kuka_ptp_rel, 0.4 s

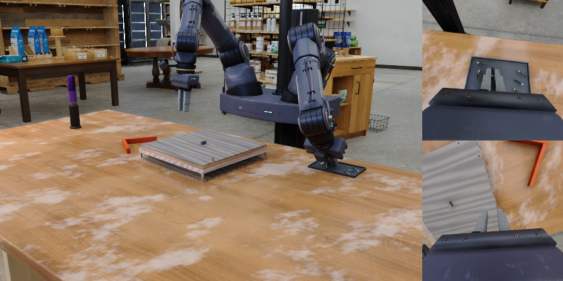R joints -16 48 5 83 -32 55 55, 544 -59 147, 9 -1 -100, -28 -96 -2, 21. L joints 12 70 -37 59 -3 88 -26, 402 440 19, -71 -3 -70, -4 100 0, 6. Torso joints 505. Base. Camera 1568 932 431, -74 -62 -27, -64 76 0

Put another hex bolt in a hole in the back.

R: PTP_REL {A1 0.01, A2 -0.05, A3 0.00, A4 0.08, A5 0.00, A6 -0.04, A7 0.01}
L: PTP_REL {A1 -2.54, A2 -3.04, A3 0.17, A4 1.13, A5 0.10, A6 1.20, A7 0.95}
L: GRIP(0.0)
